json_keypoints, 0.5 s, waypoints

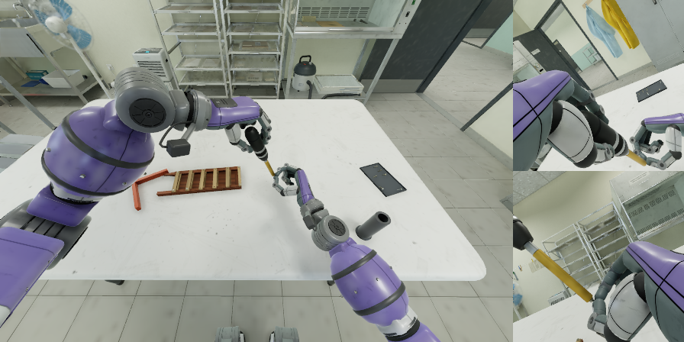R 500 -55 886, 51 81 -28, 83 -38 41, 0, tips 18 38 106, 19 51 107, 7 43 70, -10 41 62. L 467 -2 1050, 20 -35 -92, -44 80 -40, 22, tips 15 -24 125, 24 -62 125, 6 -61 126, -10 -43 56. Base. Head 0 50. Camera 164 0 1308, 64 0 -77, 0 -100 0
{"right": {"points": [439.0, -152.9, 918.7, 492.0, -51.4, 881.5, 508.6, -59.0, 889.8], "thumb": [17.8, 37.8, 105.8], "index": [19.3, 50.6, 107.5], "middle": [6.7, 43.3, 69.6], "ring": [-10.3, 40.6, 61.8]}, "left": {"points": [442.8, 40.0, 1159.8, 457.7, 15.2, 1041.4, 476.3, -18.6, 1058.3], "thumb": [15.2, -24.2, 124.5], "index": [23.7, -61.7, 124.8], "middle": [6.1, -60.9, 125.6], "ring": [-9.8, -43.1, 55.6]}, "base": [0.0, 0.0, 0.000], "head": [0.000, 0.873]}

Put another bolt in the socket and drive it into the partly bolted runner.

{"right": {"points": [438.1, -153.8, 920.5, 491.1, -52.3, 883.3, 507.7, -59.9, 891.6], "thumb": [17.8, 38.9, 105.8], "index": [20.1, 49.5, 106.6], "middle": [6.7, 43.5, 69.9], "ring": [-10.3, 40.6, 61.9]}, "left": {"points": [442.6, 40.2, 1160.5, 460.9, 9.2, 1045.2, 472.7, -12.3, 1056.0], "thumb": [16.3, -46.6, 118.5], "index": [22.3, -52.0, 122.0], "middle": [5.6, -49.9, 120.6], "ring": [-9.8, -43.1, 55.7]}}
